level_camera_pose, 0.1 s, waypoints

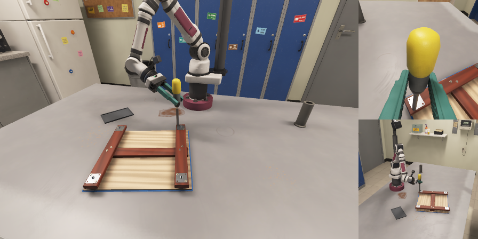R -12 277 599, 74 49 -46, -53 0 -85, 29. Camera 434, -1 52 85, 100 2 0
R497569400574549454447500415029

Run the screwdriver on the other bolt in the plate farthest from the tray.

R497570400573549453446500416000
